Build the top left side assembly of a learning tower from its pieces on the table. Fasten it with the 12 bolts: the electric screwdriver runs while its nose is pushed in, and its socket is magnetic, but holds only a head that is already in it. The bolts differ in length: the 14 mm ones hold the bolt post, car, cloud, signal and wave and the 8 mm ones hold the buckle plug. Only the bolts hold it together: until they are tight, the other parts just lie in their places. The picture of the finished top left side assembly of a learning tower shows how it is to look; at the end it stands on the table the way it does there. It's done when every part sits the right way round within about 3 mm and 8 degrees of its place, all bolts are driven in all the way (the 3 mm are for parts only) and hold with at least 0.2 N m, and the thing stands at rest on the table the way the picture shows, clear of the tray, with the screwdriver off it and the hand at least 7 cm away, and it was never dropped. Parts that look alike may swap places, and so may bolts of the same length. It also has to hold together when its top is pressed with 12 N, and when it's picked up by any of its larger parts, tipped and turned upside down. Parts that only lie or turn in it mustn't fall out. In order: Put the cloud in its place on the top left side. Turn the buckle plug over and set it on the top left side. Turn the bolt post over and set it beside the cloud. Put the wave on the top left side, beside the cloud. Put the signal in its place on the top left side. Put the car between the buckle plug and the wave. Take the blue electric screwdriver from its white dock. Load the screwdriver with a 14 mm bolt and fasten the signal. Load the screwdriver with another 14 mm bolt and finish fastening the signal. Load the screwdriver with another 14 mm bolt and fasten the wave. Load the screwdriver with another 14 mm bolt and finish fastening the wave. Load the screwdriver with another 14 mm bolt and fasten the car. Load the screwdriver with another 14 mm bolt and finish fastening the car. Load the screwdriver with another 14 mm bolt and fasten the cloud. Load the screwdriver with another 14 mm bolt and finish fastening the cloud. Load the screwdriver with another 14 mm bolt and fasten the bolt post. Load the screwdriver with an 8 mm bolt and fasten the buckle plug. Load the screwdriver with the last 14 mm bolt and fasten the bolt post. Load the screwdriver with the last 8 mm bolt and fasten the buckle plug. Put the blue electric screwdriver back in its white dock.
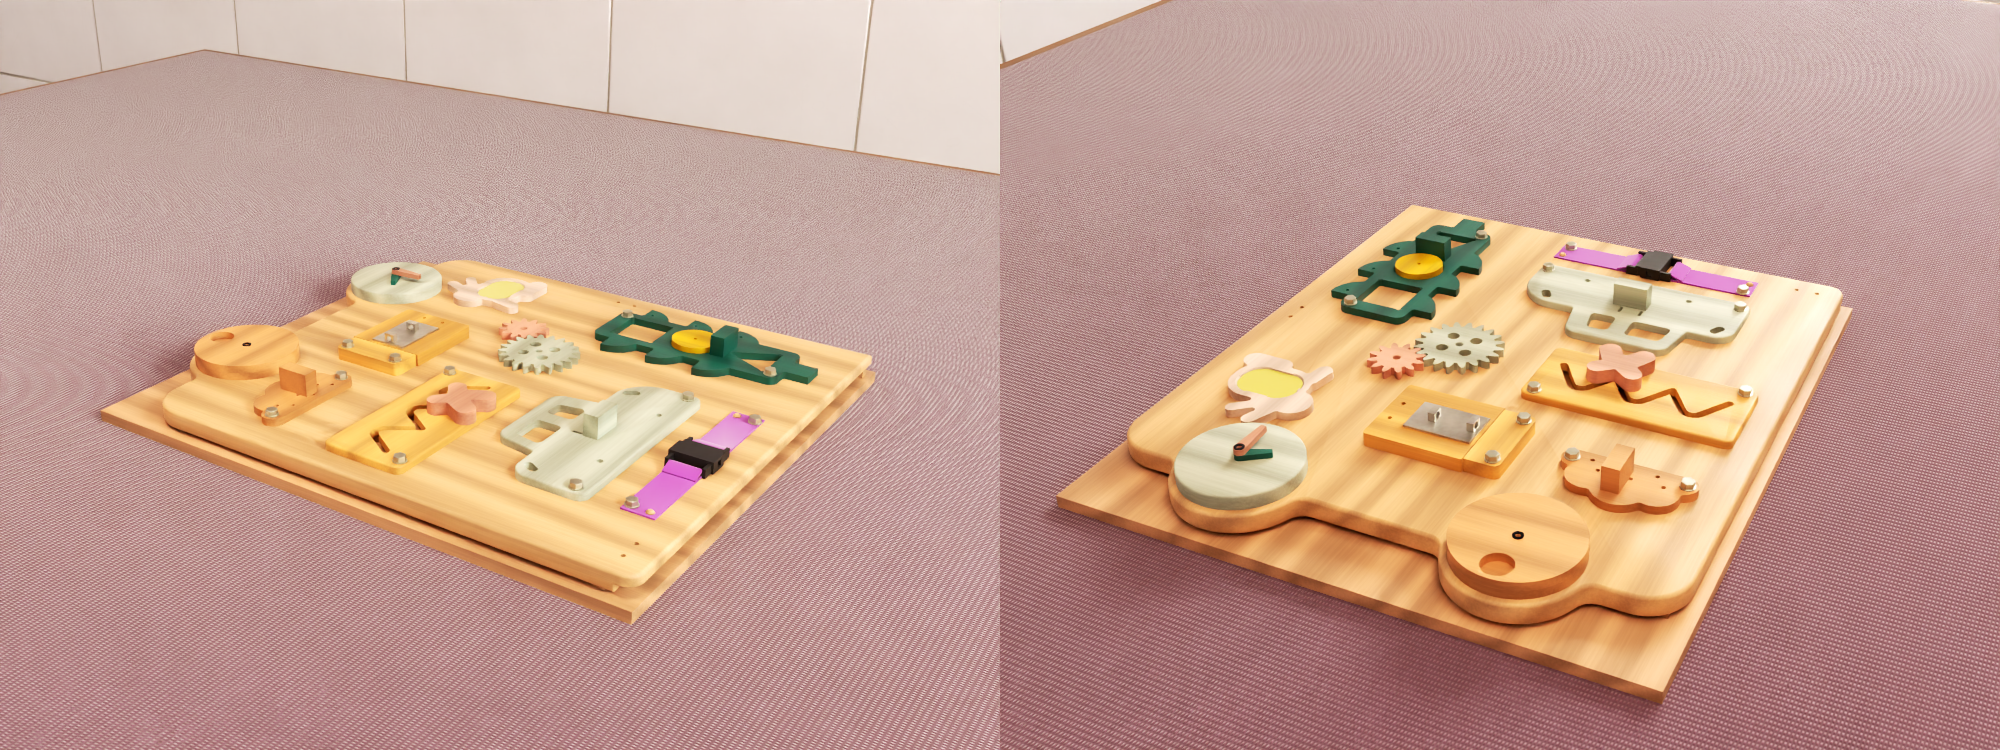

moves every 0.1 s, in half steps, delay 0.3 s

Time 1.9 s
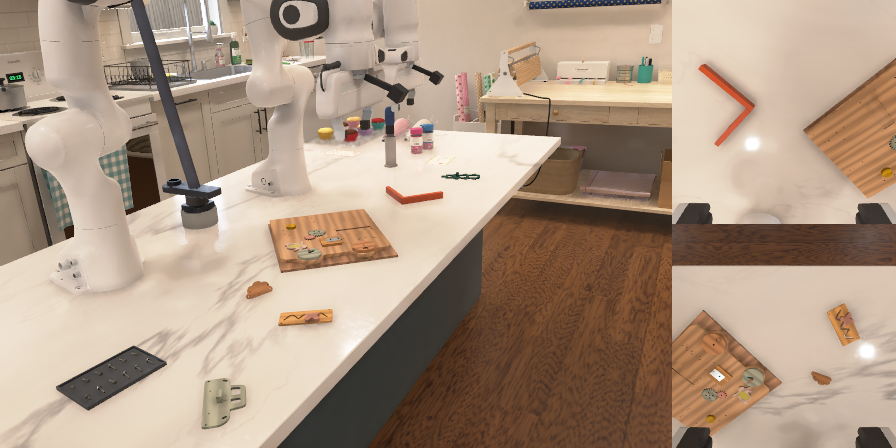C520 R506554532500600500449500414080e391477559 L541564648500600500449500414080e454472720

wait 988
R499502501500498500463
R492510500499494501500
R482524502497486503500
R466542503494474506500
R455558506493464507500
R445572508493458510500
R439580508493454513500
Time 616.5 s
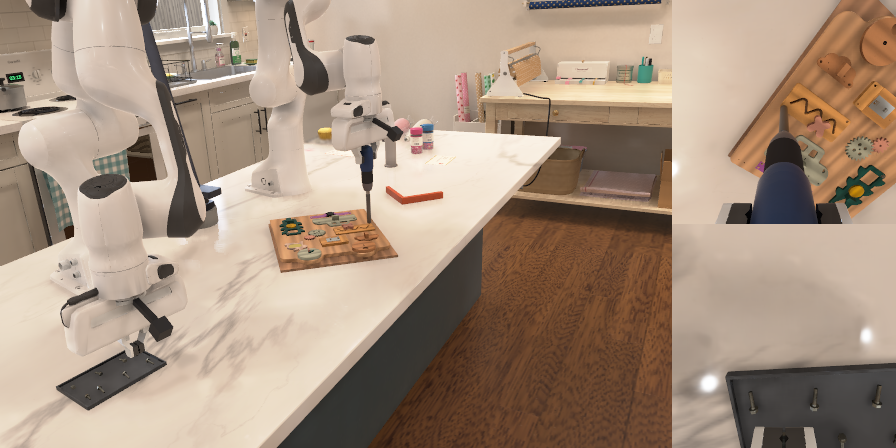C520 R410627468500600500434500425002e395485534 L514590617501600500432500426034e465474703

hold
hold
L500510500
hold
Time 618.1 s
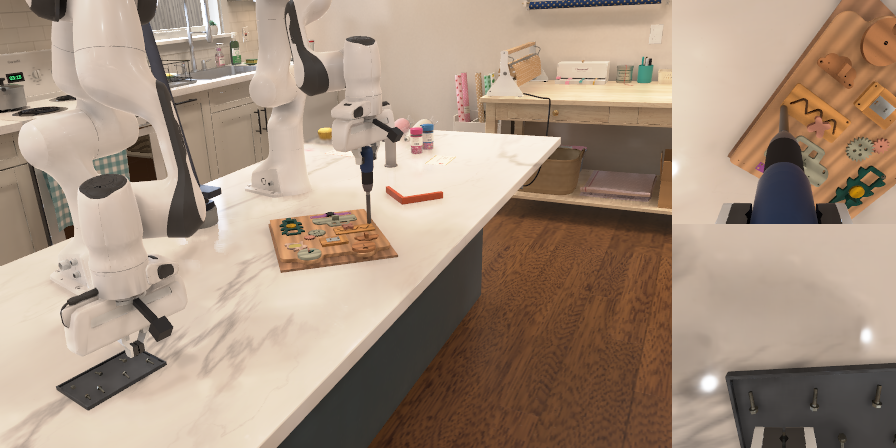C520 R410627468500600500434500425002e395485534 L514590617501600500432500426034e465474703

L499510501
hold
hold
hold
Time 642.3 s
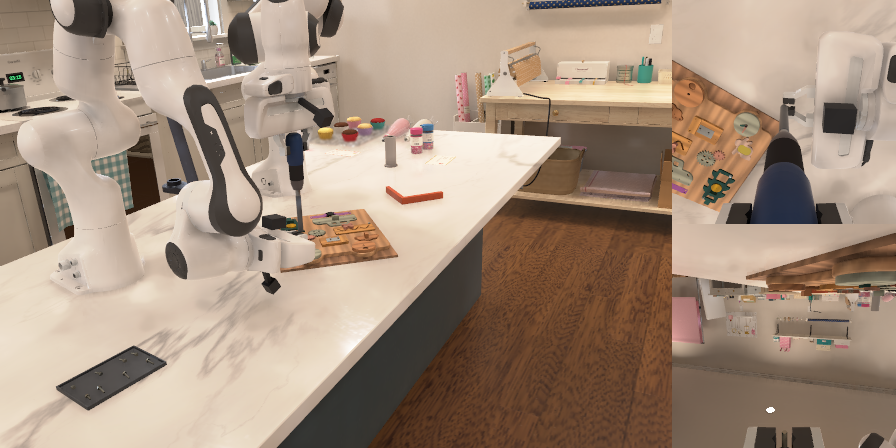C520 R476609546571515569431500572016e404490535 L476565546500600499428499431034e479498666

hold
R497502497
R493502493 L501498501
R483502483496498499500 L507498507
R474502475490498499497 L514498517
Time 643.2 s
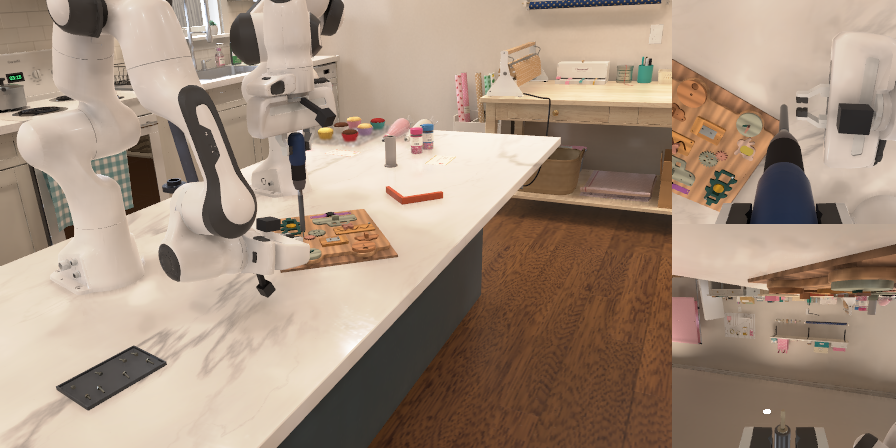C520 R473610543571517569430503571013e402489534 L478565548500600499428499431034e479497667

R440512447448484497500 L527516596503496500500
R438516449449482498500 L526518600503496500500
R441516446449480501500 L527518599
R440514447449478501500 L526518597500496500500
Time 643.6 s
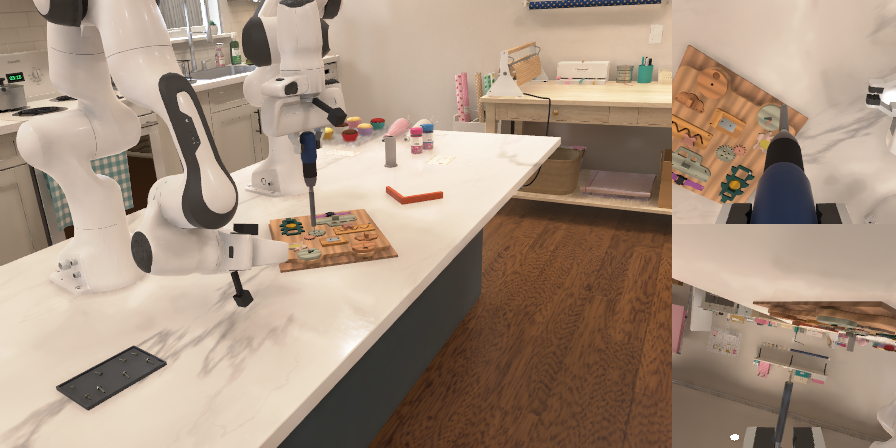C520 R461612532567534566426523563010e396485536 L483568562500600499429499430034e479487679

R440512447451476502500 L526518597
R440514447452474504500 L524518596501496499500
R440514447452470504500 L522524583
R440512447453468505500 L518528568503496500500
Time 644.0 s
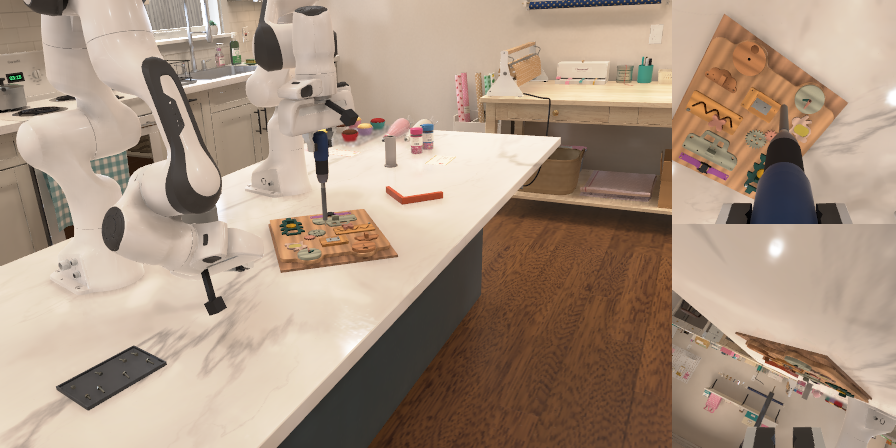C520 R448615521559556558419544539010e390481540 L488572583500600499430499428034e470478694

R438512446456468508500 L512530545
R438512446458466509500 L506530523
R437514447459464511500 L502524507
R438512446459464511500 L500514500
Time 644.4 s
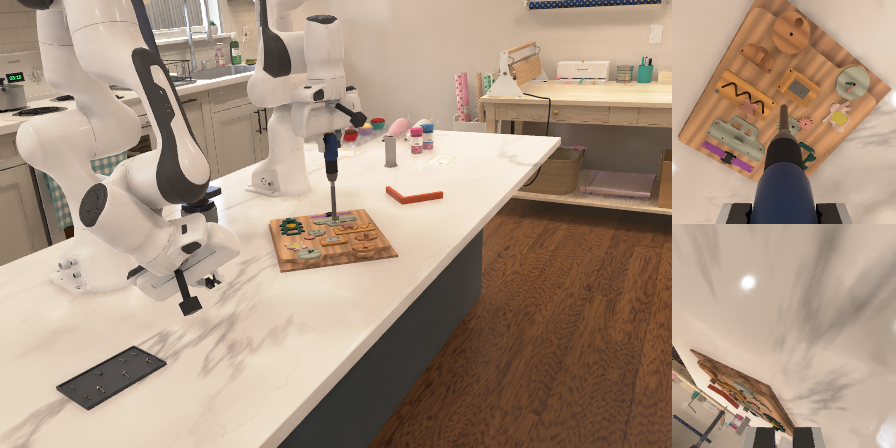C520 R435618510547576546414551504010e385479542 L493578601500600499432499427034e459474703

R437512444462462513500
R437512444463462515500 L499500499
R438512446466460517500
R438512446468460519500
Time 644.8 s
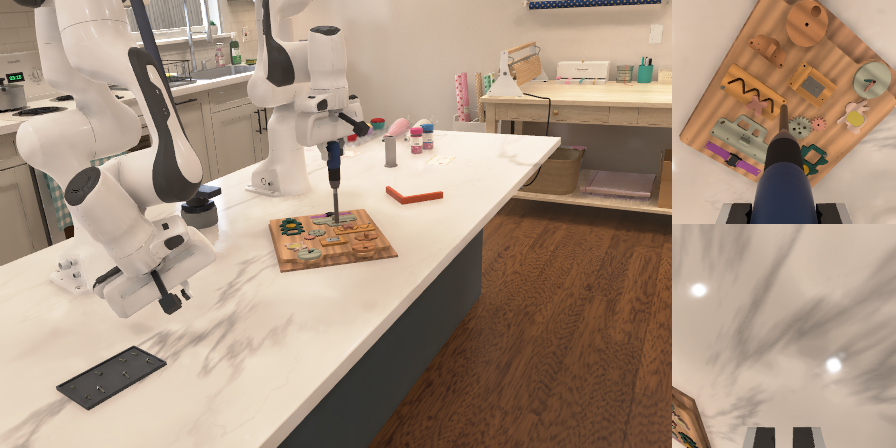C520 R422620498531590531415541467010e383478543 L494583604500600500433500426034e461474702

R443514450471460519500
R447516454475464517500
R458516465480472514500
R470518476486482512500
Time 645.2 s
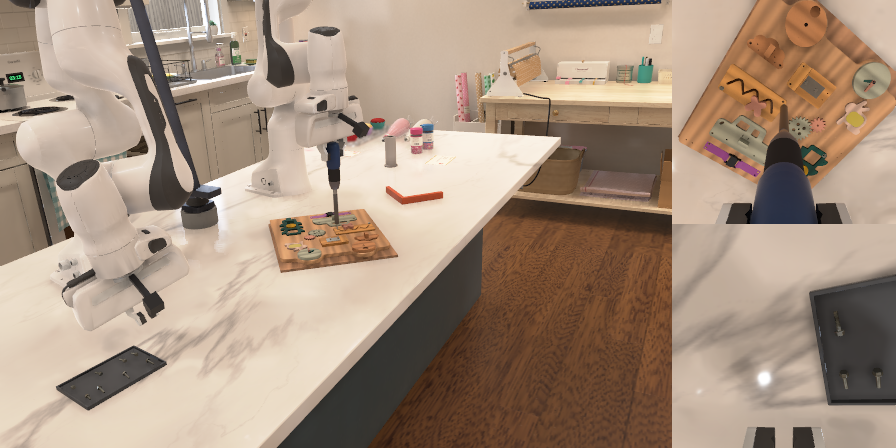C520 R408623486514598514426520435010e382478541 L494583604500600499432500426034e461474702

R486516486492490506500
R494512494
R499506499499500501500
hold
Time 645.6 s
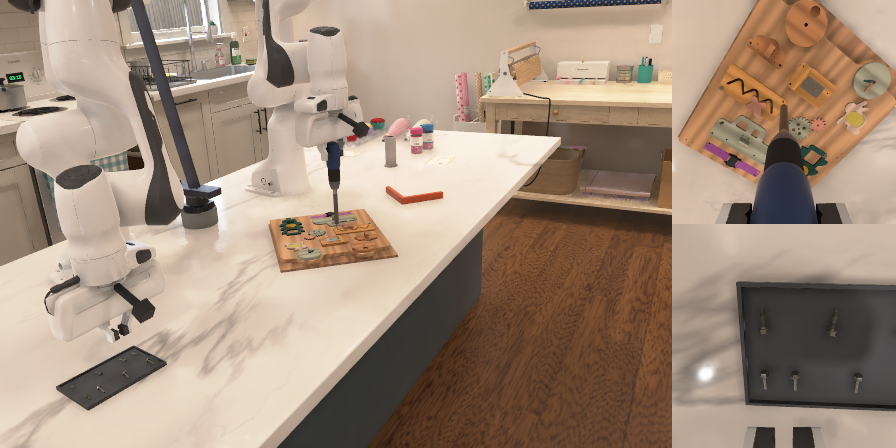C520 R399626479502600502441502419010e385480537 L494583604500600499432500426034e461474702

hold
hold
hold
hold
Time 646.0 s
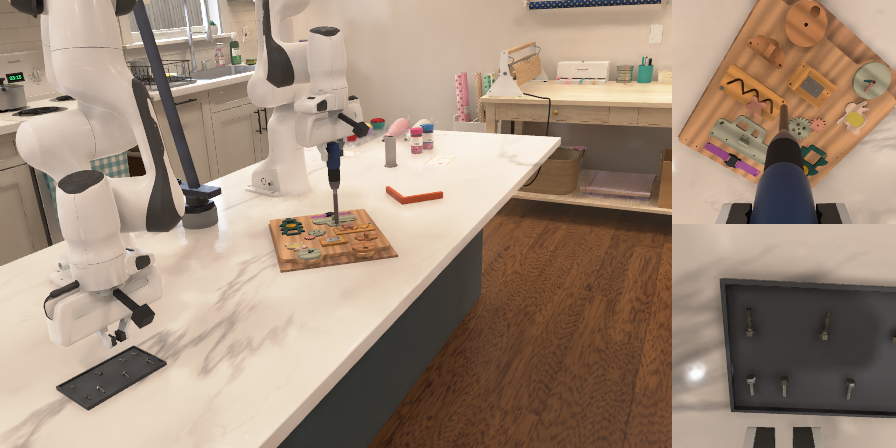C520 R398627478500600500442500418010e387482535 L494583604500600499432500426034e461474702

hold
hold
hold
hold
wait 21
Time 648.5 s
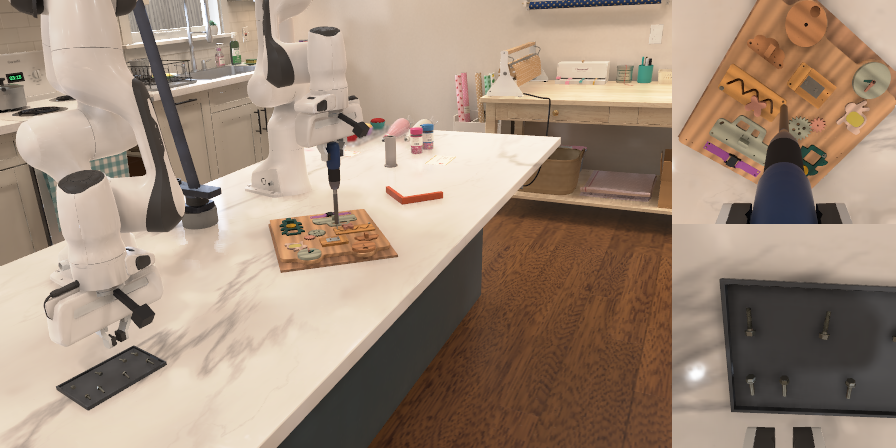C520 R398627478500600500442500419010e387482535 L494583604500600499432500426034e461474702

hold
hold
hold
hold
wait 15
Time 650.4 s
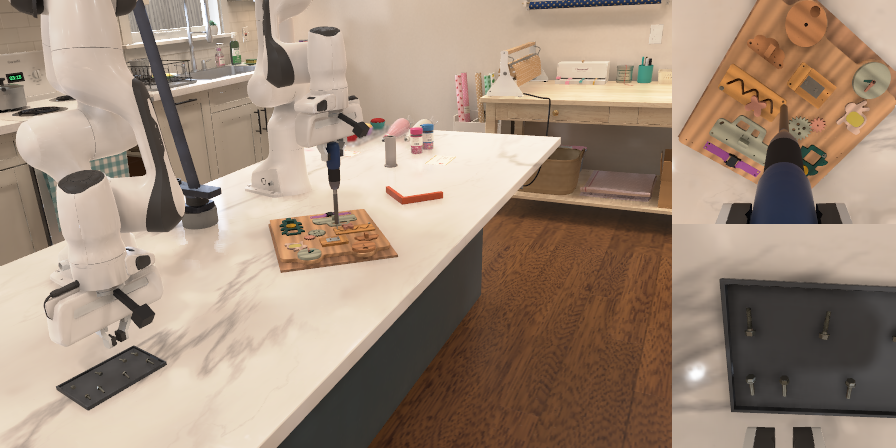C520 R398627478500600500442500419010e387482535 L494583604500600499432500426034e461474702

hold
hold
hold
hold
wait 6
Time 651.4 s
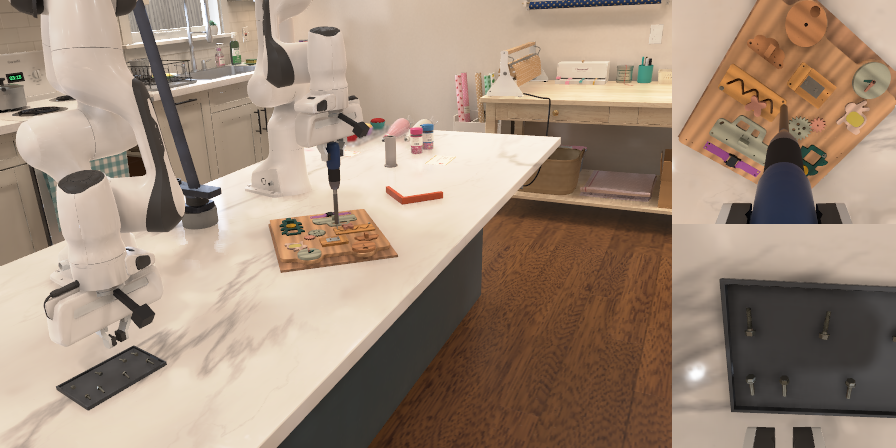C520 R398627478500600500442500419010e387482535 L494583604500600499432500426034e461474702

hold
hold
hold
hold
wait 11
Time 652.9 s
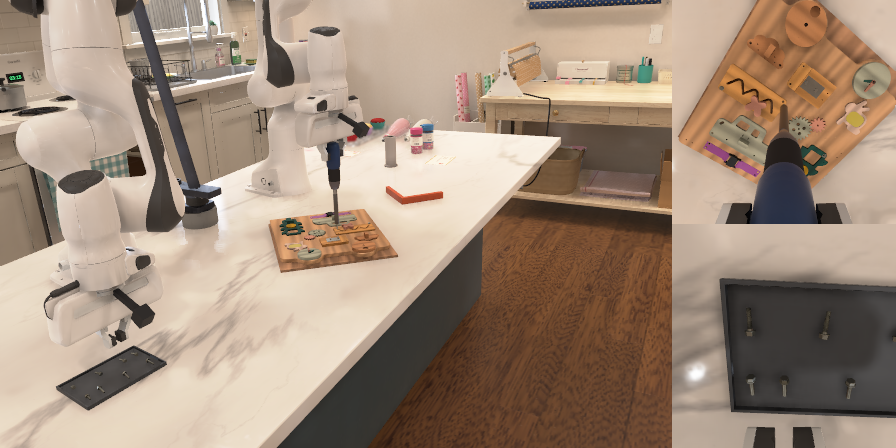C520 R398627478500600500442500419010e387482535 L494583604500600499432500426034e461474702

hold
hold
hold
hold
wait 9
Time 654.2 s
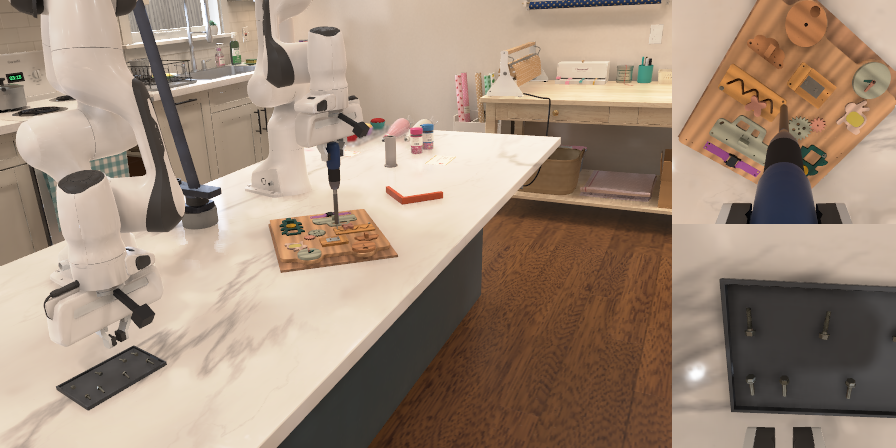C520 R398627478500600500442500419010e387482535 L494583604500600499432500426034e461474702

hold
hold
hold
hold
hold
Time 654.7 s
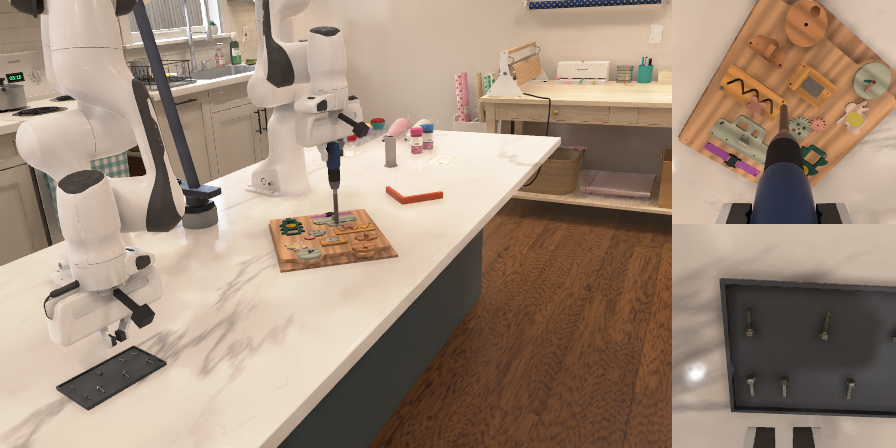C520 R398627478500600500442500419010e387482535 L494583604500600499432500426034e461474702

hold
hold
hold
hold
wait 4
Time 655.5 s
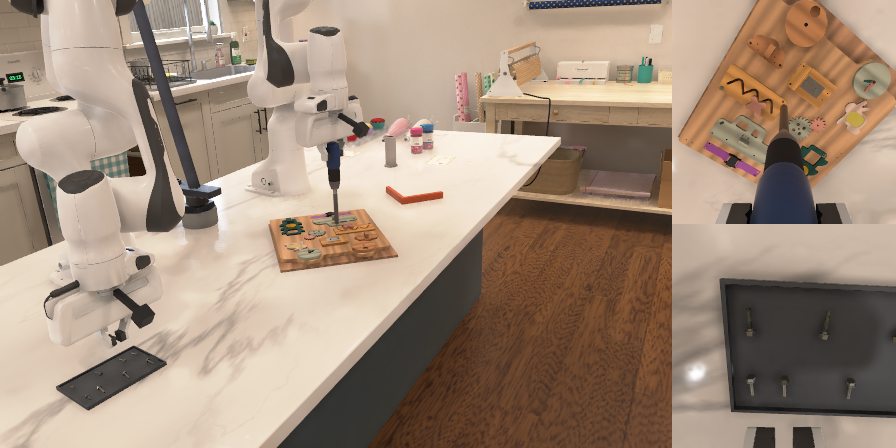C520 R398627478500600500442500419010e387482535 L494583604500600499432500426034e461474702

hold
hold
hold
hold
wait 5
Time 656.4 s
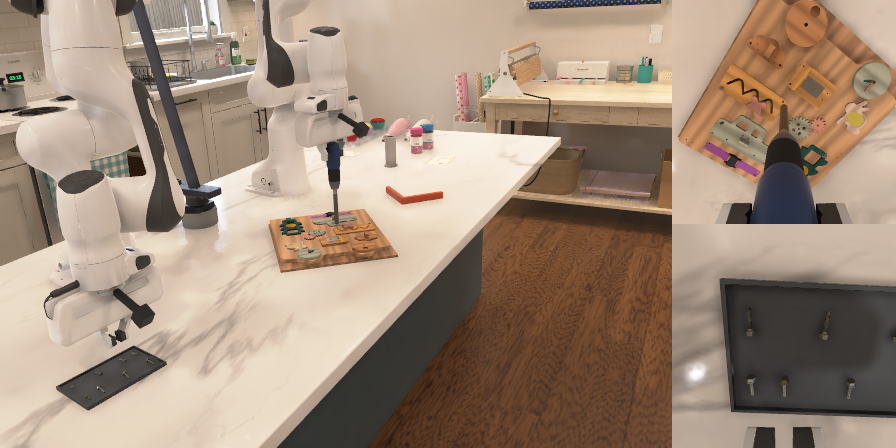C520 R398627478500600500442500419010e387482535 L494583604500600499432500426034e461474702

hold
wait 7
R500508500e511506497 L501502501
R500516500 L503506500
R500526500500498500500 L503508500
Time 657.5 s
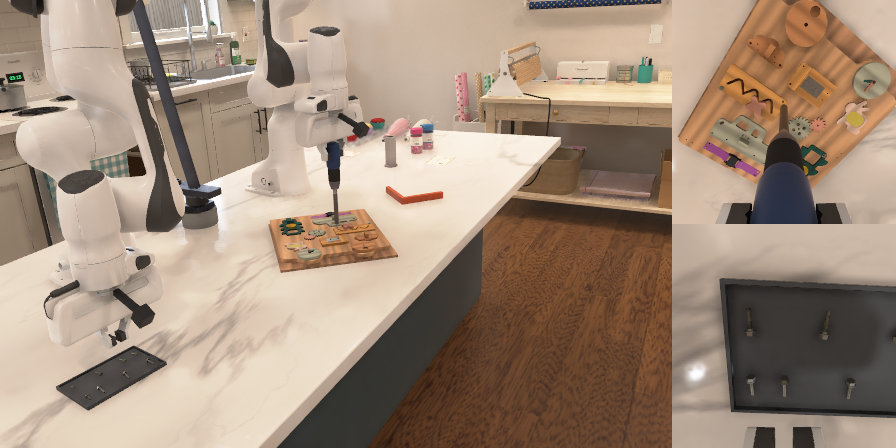C520 R398627478500600500442500419010e387482535 L494583604500600499432500426034e461474702

R500530500 L501508499
R500528500 L500506500
R500520500 L499506501
R500512500 L500504500
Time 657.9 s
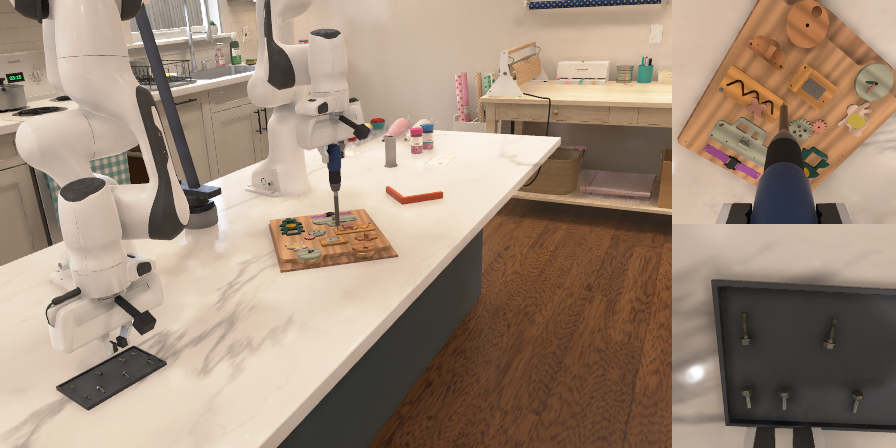C520 R398631478500600500443500418010e389484533 L494585603500600499432500426034e462474701

R500506500 L500504500
R499504499 L500502500
R499504499 L500502500
R500502500
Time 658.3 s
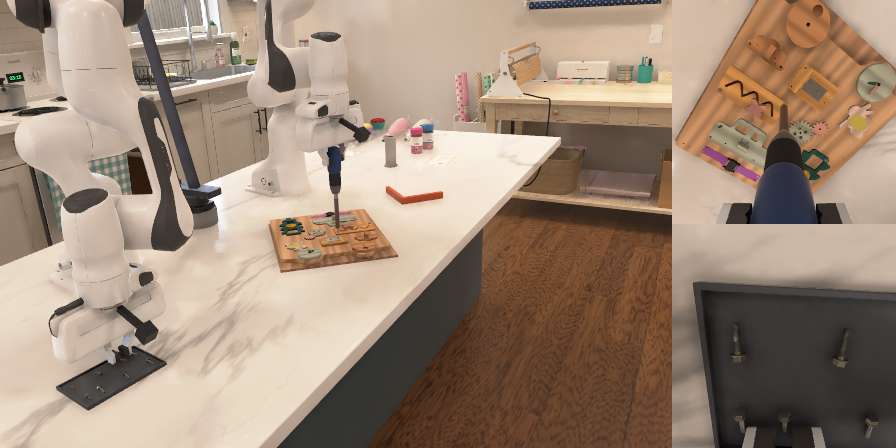C520 R398635478500600500443500418010e391487528 L494586604500600499432500426034e463475701

hold
hold
hold
hold
hold
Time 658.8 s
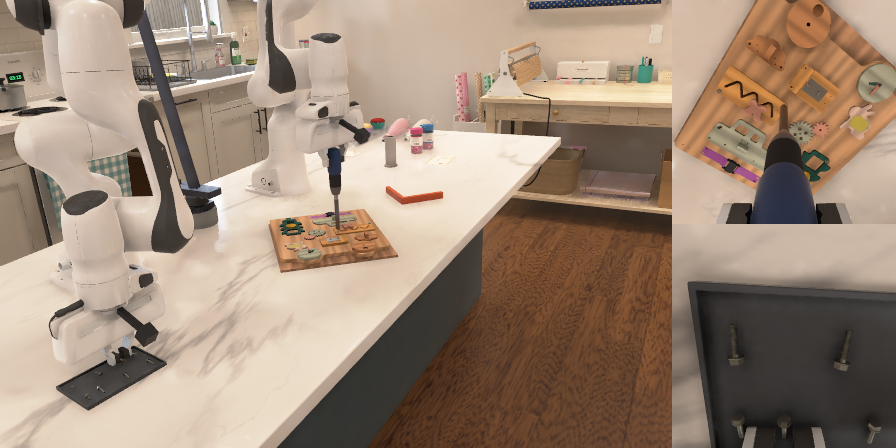C520 R398636478500600500443500418010e391487527 L494587604500600499432500426034e463475700

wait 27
R500500500500500500490
L500500500
L500502500
L500506500
L500508500
L500508500
L500508500
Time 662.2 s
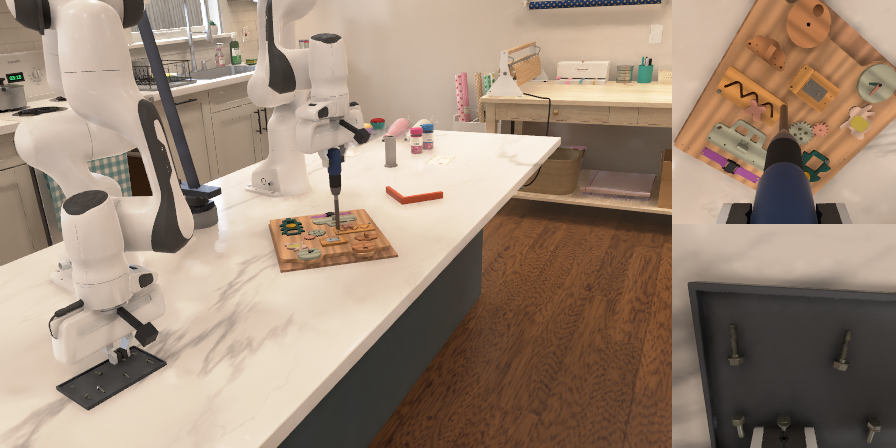C520 R398636478500600500443500418002e391487527 L494587604500600499432500426034e463475700

R500498500 L500512500
R500496500
R500490500
R500480500 L500508503
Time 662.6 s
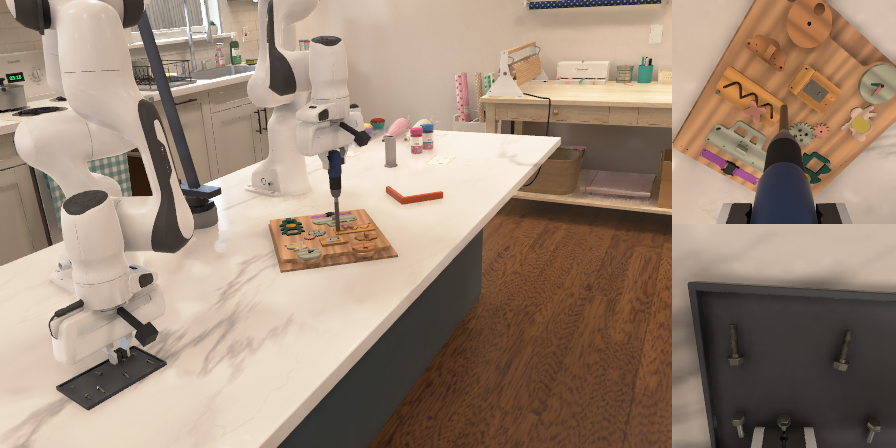C520 R398636478500600500443500418002e391487527 L494589603500600500433500426034e465475700

R501472499
R500468500
R500472503
R501478501
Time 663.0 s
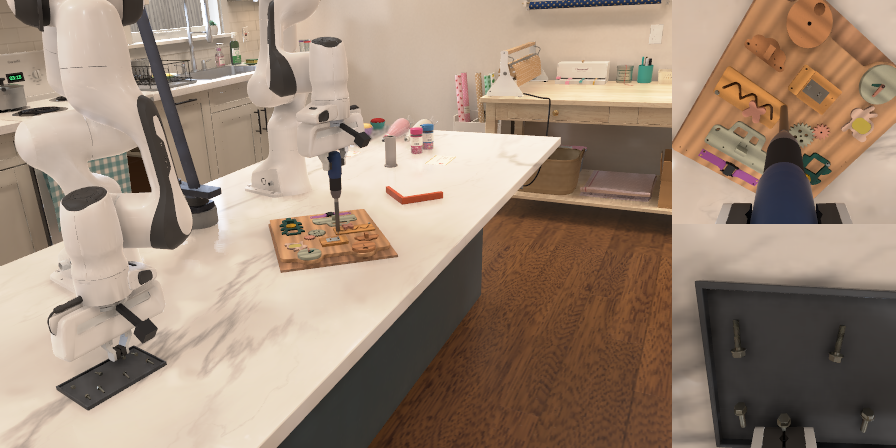C520 R398634478500600500443500418002e390486529 L494589603500600500433500426034e465475699

R500488500
L500508500
hold
hold
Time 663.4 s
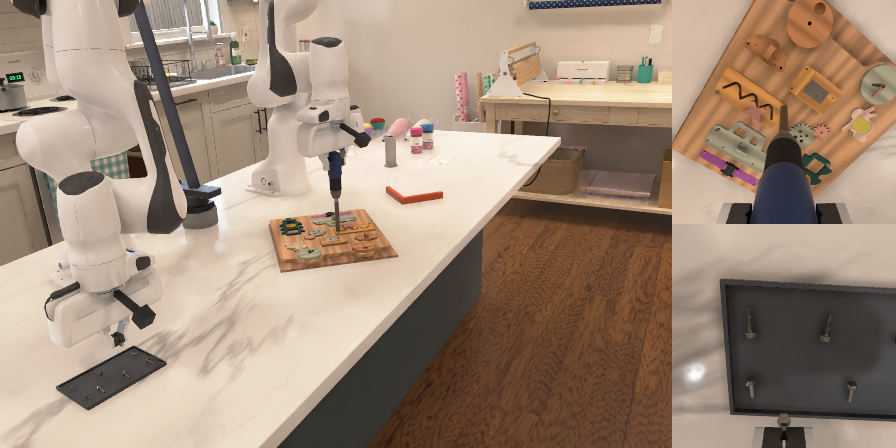C520 R398628478500600500443500418002e388482535 L494589604500600500433500426034e465475699

hold
L500508503
hold
hold
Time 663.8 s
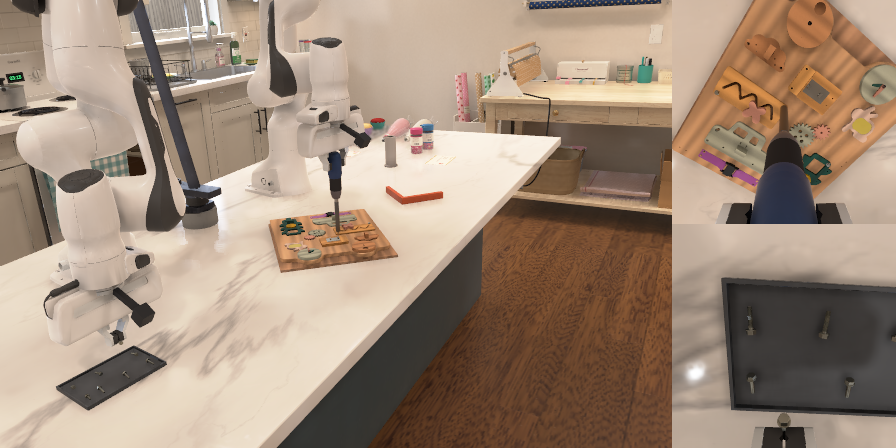C520 R398627478500600500443500418002e387481536 L494589603500600500433500426034e465475699

hold
hold
L500508500
hold
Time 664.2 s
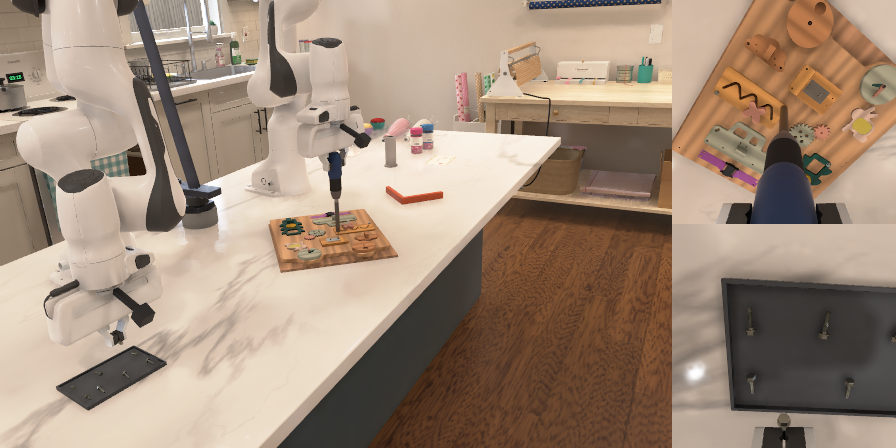C520 R398627478500600500443500418002e387481536 L494590604500600500433500426034e465475699

hold
hold
L500508503
hold
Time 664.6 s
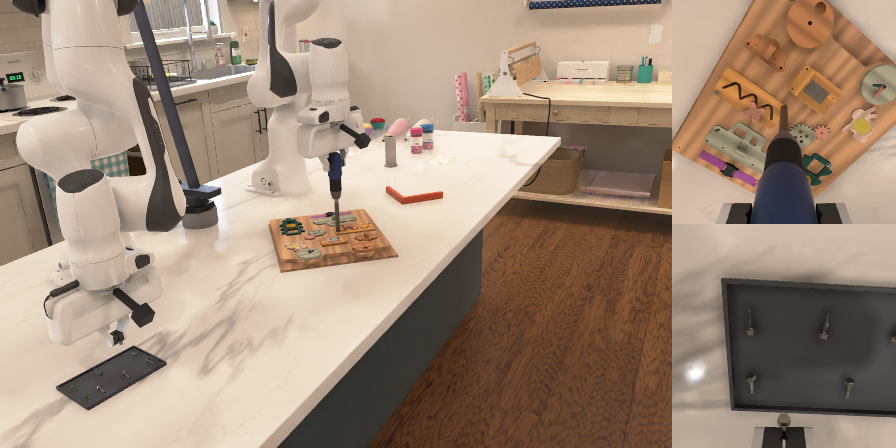C520 R398627478500600500443500418002e387482536 L494590603500600500433500426034e465475699

hold
L500508500
hold
hold
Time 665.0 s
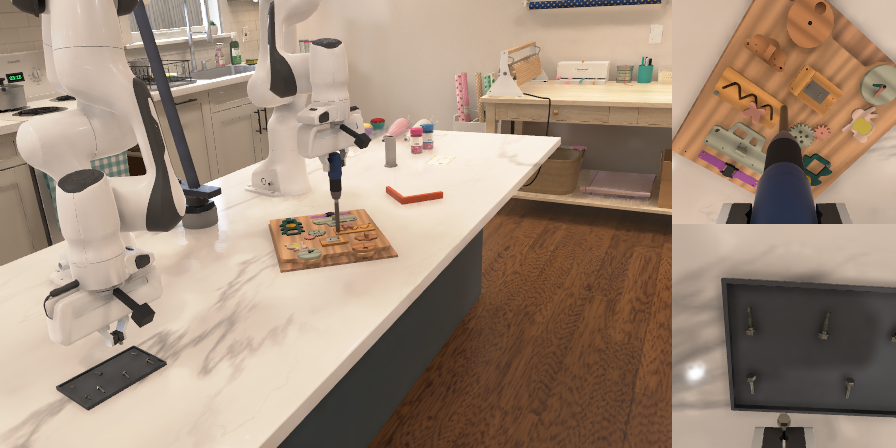C520 R398627478500600500443500418002e387482536 L494590604500600500433500426034e465475699

hold
hold
L500508503
hold
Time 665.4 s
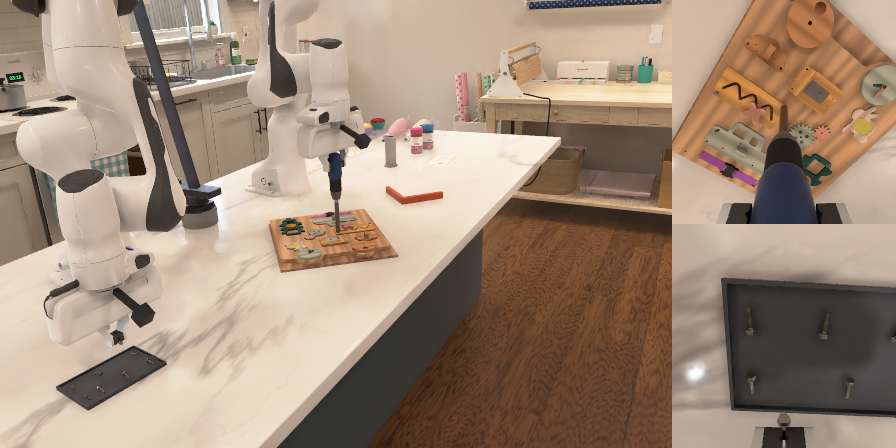C520 R398627478500600500443500418002e387481536 L494590603500600500433500426034e466476699

hold
hold
L500508500
hold
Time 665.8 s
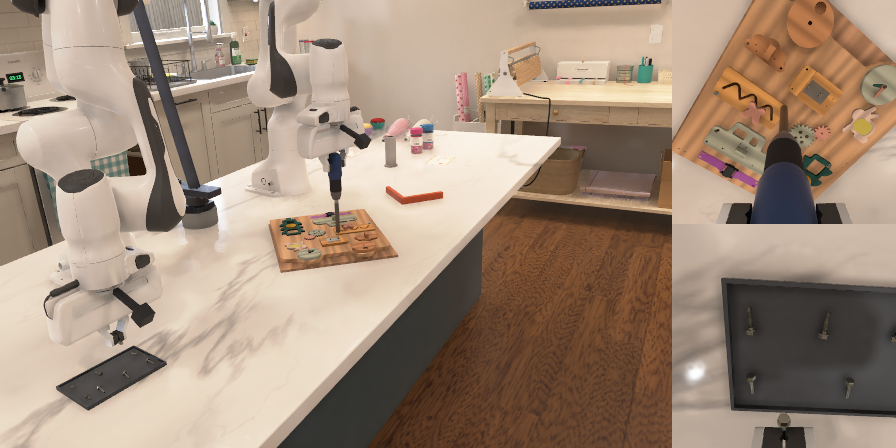C520 R398627478500600500443500418002e387481536 L494590604500600500432500426034e465475699

hold
hold
L500508503
hold
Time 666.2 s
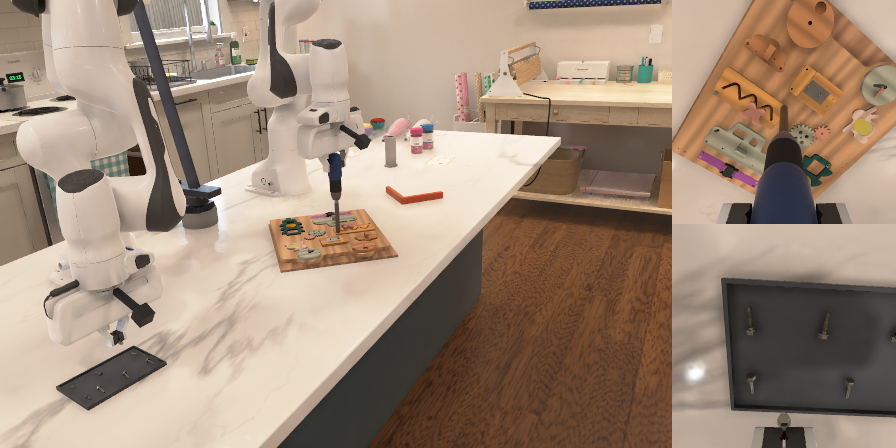C520 R398627478500600500443500418002e387481536 L494590603500600500432500426034e466476699

hold
L500508500
hold
hold
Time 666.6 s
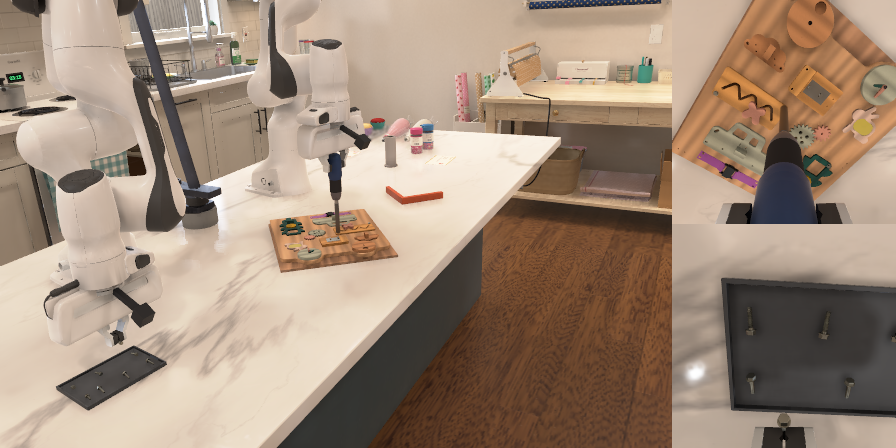C520 R398627478500600500443500418002e387481536 L494590604500600500432500426034e466476699

hold
hold
L500508503
hold
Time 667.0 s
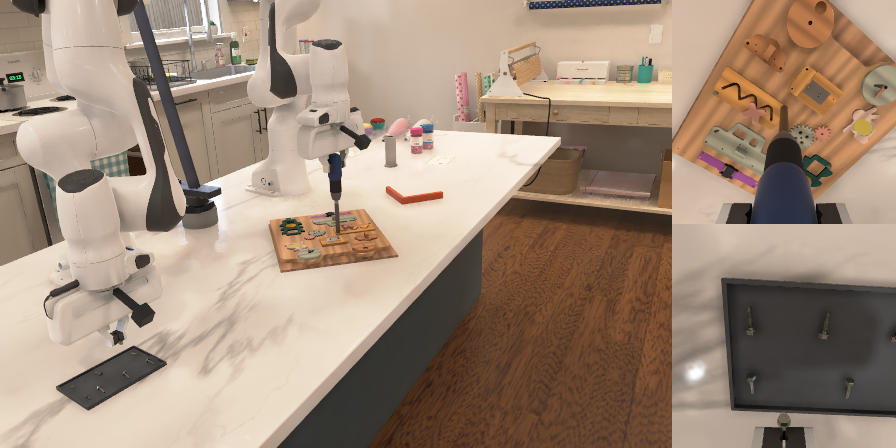C520 R398627478500600500443500418002e387481536 L494590603500600500432500426034e466476699

hold
hold
hold
hold
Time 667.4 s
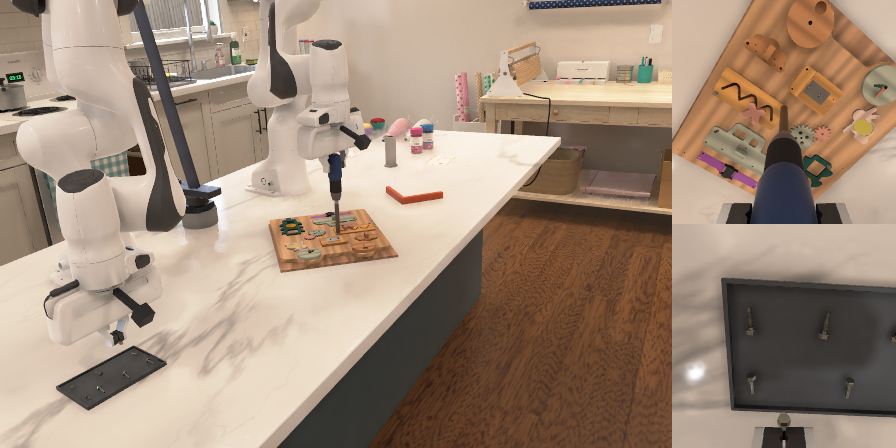C520 R398627478500600500443500418002e387481536 L494591604500600500432500426034e466476699

hold
hold
hold
L500504500
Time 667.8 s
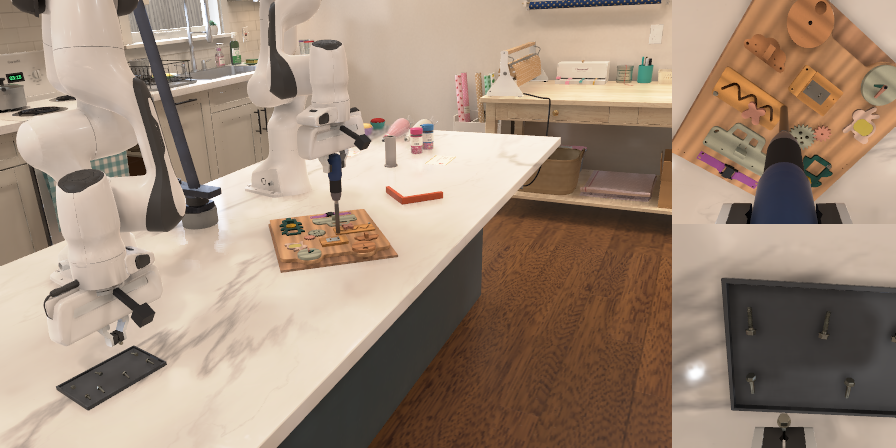C520 R398627478500600500443500418002e387481536 L494591604500600500433500426034e466476699

L500498500
L499492501
L499484501
L500474500
L501460499
L500458500
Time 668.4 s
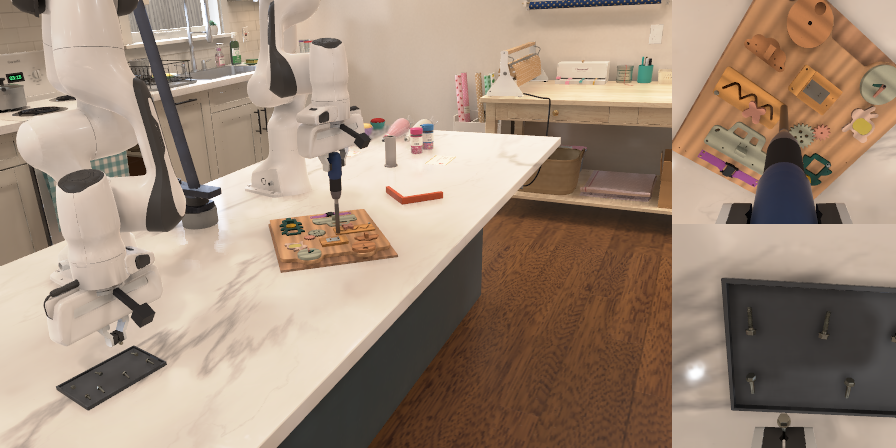C520 R398627478500600500443500418002e387482536 L494590604500600500433500426034e465475699

L500464500
L500472500
L500484500
hold
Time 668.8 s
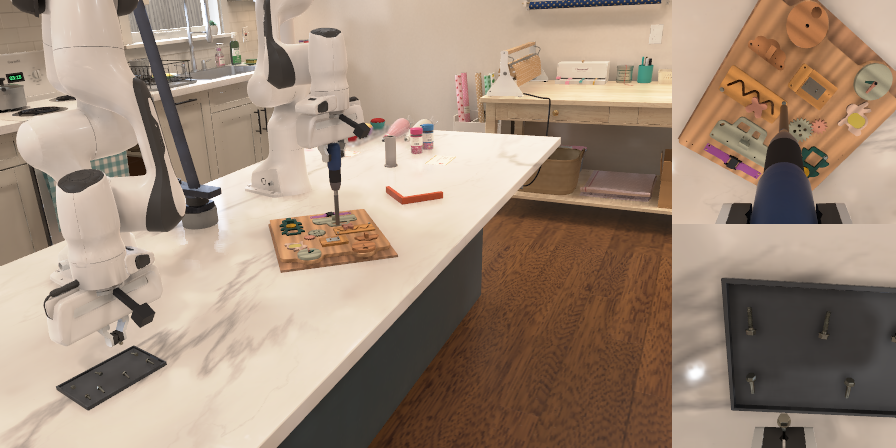C520 R398627478500600500443500418002e387481536 L494583604500600499432500426034e460474702

L500498500
hold
hold
hold
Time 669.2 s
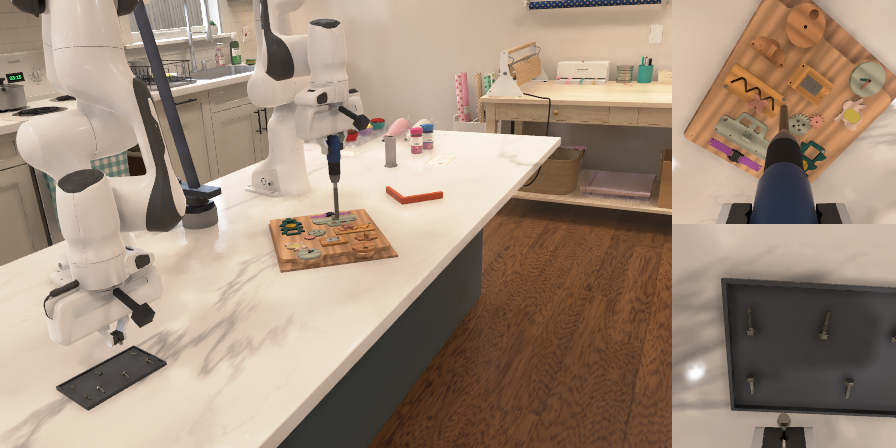C520 R398627478500600500443500418002e387481536 L494579604500600499432500426034e458474703

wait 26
R503498503501498499500 L500498497
R511496508504494496500 L497492489500504500500
R521492518508488491500 L491486475500506500500
R539486532514478483500 L485476455500510500500
R553480546518470476500 L482470438500514500500
R563476553522466471500 L478462425500516500500
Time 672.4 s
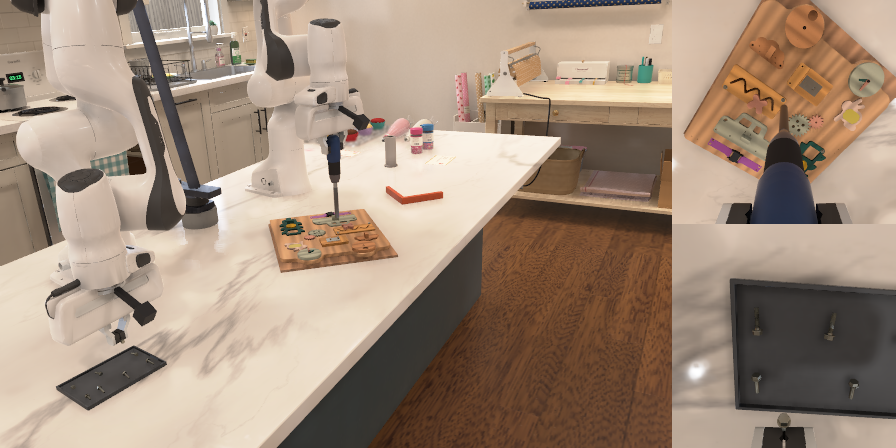C520 R399627479502600501444502417002e386481536 L494579603500600499432500427034e459474703

R567474557524462467500 L476460418500516500500
R572472558522462463500 L476458415497518500500e552522458
R572472561521462462500 L479460415497518500500
R572472558518464459500 L479458415499518501500
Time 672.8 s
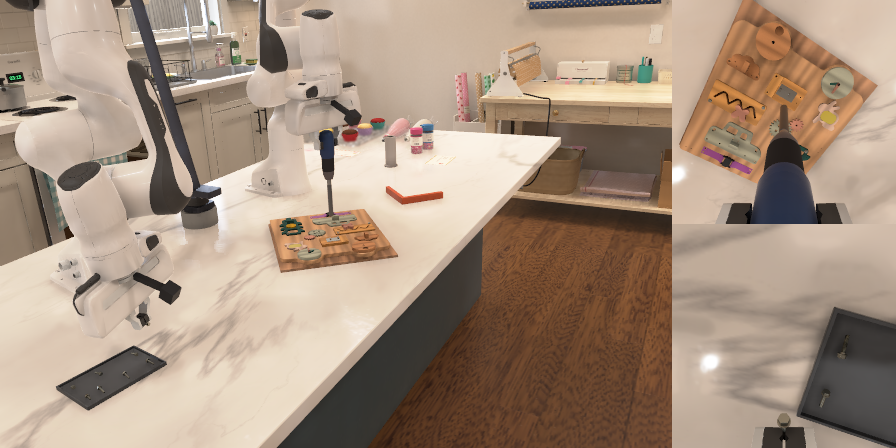C520 R410623488515598515464520409002e382478540 L490573591500600500425500434034e465476698

R569472558518466456500 L476458415499520501500
R569472558516468454500 L476460415499518501500
R569472558515468453500 L476462415500518500500
R569470558512470450500 L476466421499516499500
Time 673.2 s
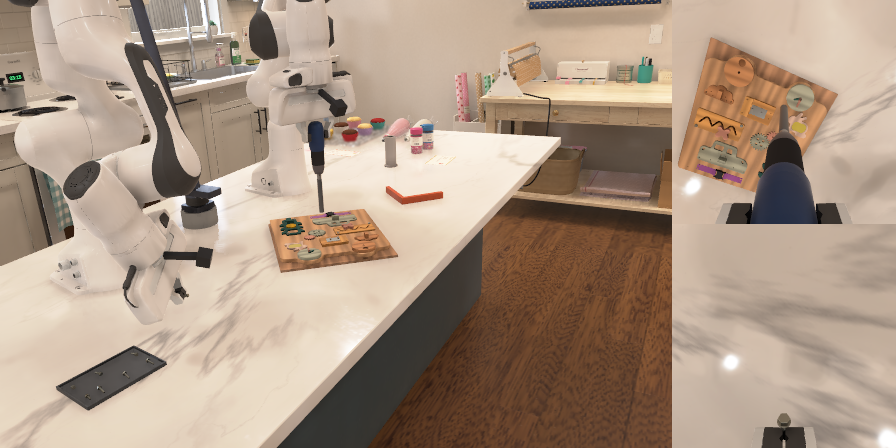C520 R425617500534587535499538407002e380477543 L485564572500600500417500444034e475481688

R569470558511474449500 L475468431497514500500
R569470558511476449500 L479476447497510500500
R569472558509478448500 L485488463500506500500
R567470557508480446500 L488494478
